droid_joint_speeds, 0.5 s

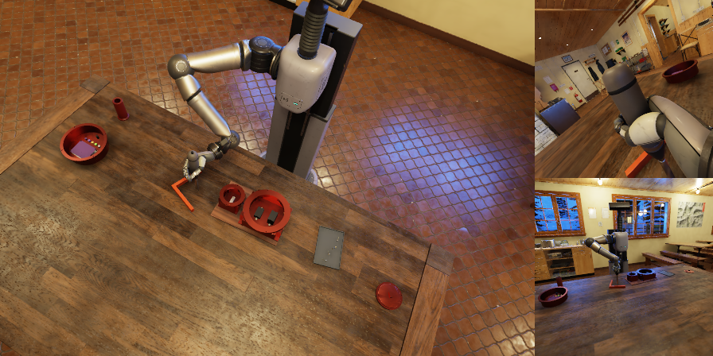R joints 92 49 45 124 -10 95 31, 519 -168 150, 93 30 -21, 30 -95 -2, 0, tips 14 41 100, 18 47 105, 4 46 104, -11 46 104. Torso joints 754. Base. Camera 977 258 1168, -50 -17 -85, -47 88 10

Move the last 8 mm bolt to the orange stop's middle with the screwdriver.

[0.16, 0.10, 0.02, 0.11, 0.08, -0.06, -0.11, 1.00, 0.000, 0.000, 0.000, 0.000, 0.000, 0.000, 0.000, 0.000, 0.000, 0.000, 0.000, 0.000, 0.000, 0.000, 0.000, 0.000]
